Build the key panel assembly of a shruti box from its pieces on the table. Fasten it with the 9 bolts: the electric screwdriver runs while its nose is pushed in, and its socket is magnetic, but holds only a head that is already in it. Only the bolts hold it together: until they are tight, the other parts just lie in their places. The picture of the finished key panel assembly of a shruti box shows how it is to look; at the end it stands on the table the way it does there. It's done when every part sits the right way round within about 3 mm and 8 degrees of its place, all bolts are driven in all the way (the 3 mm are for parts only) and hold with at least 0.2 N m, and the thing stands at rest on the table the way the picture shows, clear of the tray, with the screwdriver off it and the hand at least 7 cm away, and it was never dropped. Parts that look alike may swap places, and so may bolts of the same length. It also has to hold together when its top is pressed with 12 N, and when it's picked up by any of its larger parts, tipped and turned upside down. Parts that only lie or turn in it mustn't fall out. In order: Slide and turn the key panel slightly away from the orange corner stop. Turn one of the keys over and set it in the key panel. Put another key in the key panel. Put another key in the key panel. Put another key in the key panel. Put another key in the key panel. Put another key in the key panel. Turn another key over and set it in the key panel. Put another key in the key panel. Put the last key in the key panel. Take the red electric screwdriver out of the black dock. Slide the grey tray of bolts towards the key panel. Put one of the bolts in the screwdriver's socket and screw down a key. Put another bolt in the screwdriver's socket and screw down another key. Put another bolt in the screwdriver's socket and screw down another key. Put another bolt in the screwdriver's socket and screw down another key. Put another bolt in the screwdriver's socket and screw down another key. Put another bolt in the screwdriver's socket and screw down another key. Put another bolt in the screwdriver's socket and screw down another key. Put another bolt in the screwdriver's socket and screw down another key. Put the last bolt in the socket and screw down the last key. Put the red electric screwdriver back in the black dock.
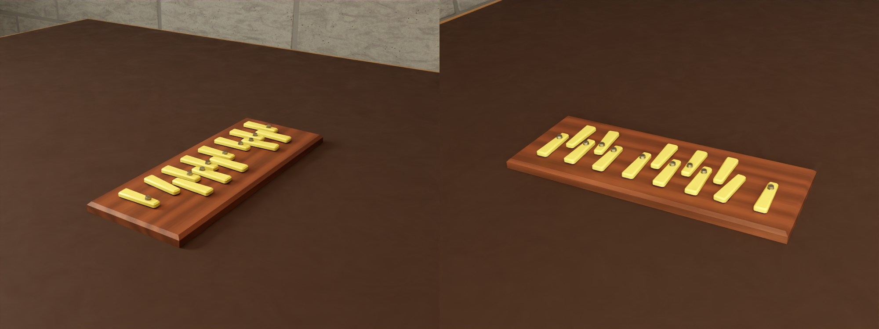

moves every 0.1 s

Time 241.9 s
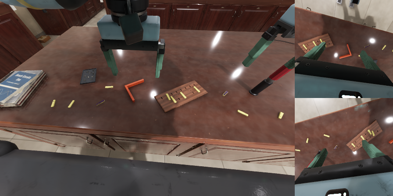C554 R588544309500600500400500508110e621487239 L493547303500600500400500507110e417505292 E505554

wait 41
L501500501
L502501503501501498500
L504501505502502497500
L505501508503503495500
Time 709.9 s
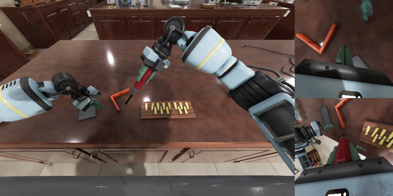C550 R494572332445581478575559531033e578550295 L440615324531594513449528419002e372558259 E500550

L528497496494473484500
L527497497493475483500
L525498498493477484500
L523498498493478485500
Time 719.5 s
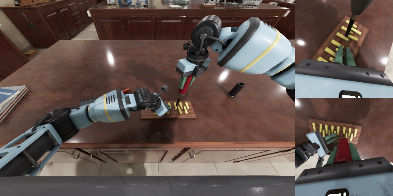C550 R543578331499600500593501538033e605538286 L532617327565571527538500408009e424581284 E500550

hold
R500500499
R500500499
R500500500
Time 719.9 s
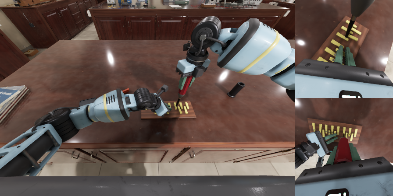C550 R543579330499600500592501538033e605539286 L532617327565571527538500408009e424581284 E500550

R500500500
R500501500
R500501500
R500501500
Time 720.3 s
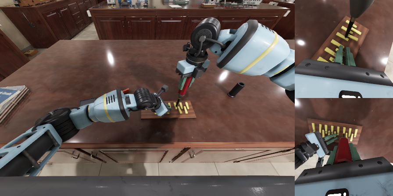C550 R543580331499600500592501538033e605539286 L532617327565571527538500408009e424581284 E500550

hold
R500500499
R500500499
R500501499
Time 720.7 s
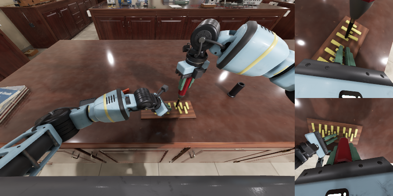C550 R543580330499600500592501538033e605539286 L532617327565571527538500408009e424581284 E500550

R500501500
R500502500
R500499500
hold
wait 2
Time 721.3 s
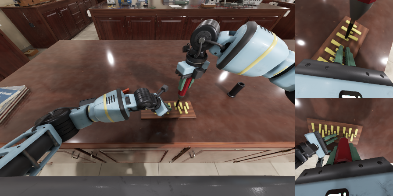C550 R543581330499600500592501538033e605540286 L532617327565571527538500408009e424581284 E500550

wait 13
R500500500
R500502500500500499500
R500504500
R500505500
hold
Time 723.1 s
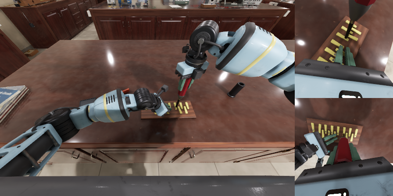C550 R543581330500600500593500538033e605540286 L532617327565571527538500408009e425581284 E500550

R501504500
hold
R501504500
R500505500
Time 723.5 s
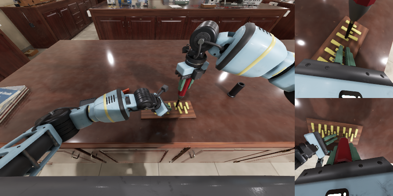C550 R543581330500600500592500538033e605540286 L532617327565571527538500408009e425581284 E500550

hold
hold
hold
hold
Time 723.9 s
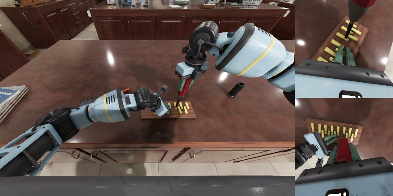C550 R543582330500600500593500538033e605540286 L532617327565571527538500408009e425581284 E500550

R501505500
hold
hold
hold
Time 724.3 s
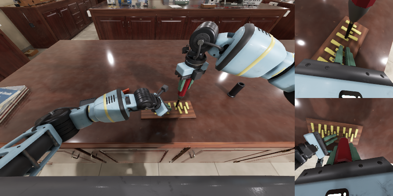C550 R543582330500600500592500538033e605540286 L532617327565571527538500408009e425581284 E500550

hold
R501505500
hold
hold
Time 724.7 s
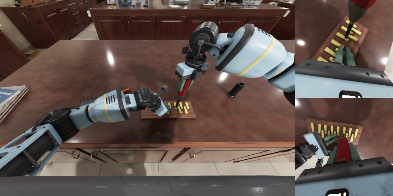C550 R543582330500600500592500538033e605540286 L532617327565571527538500408009e425581284 E500550

hold
R500505500
hold
hold
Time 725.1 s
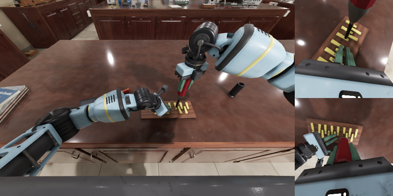C550 R543582330500600500592500538033e605540286 L532617327565571527538500408009e425581284 E500550

R501505501
hold
hold
hold
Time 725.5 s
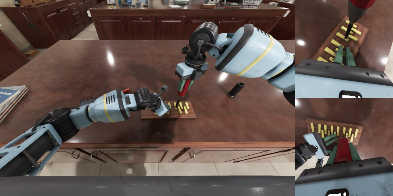C550 R543582331500600500592500538033e605541286 L532617327565571527538500408009e425581284 E500550

hold
hold
hold
hold
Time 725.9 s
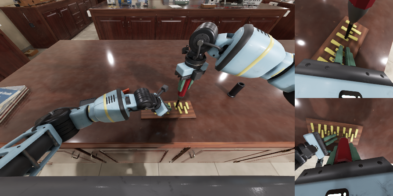C550 R543582331500600500592500538033e605541286 L532617327565571527538500408009e425581284 E500550

hold
R501505500
hold
hold
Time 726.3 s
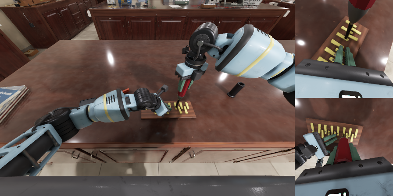C550 R543583331500600500592500538033e605541286 L532617327565571527538500408009e425581284 E500550

R500505500
hold
hold
R501505500
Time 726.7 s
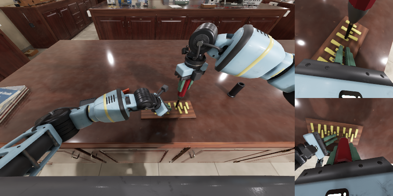C550 R543583330500600500592500538033e605541286 L532617327565571527538500408009e425581284 E500550

hold
hold
hold
hold
